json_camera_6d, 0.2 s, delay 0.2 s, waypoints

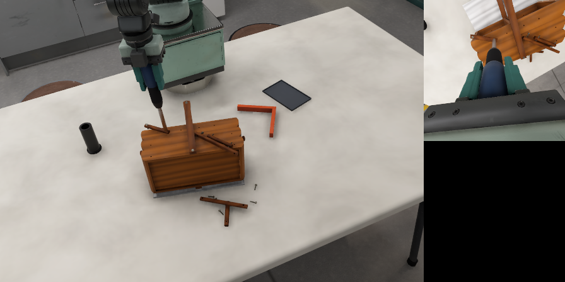R -149 -143 1012, 14 73 67, 99 -3 -16, 34. Camera 920, -8 -71 -70
{"arm": {"position": [-0.149, -0.143, 1.012], "rotation": [0.098, -0.687, 0.720, 0.986, -0.031, -0.164], "gripper": 0.034}}

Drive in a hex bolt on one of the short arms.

{"arm": {"position": [-0.151, -0.145, 1.011], "rotation": [0.099, -0.684, 0.723, 0.989, -0.013, -0.148], "gripper": 0.000}}
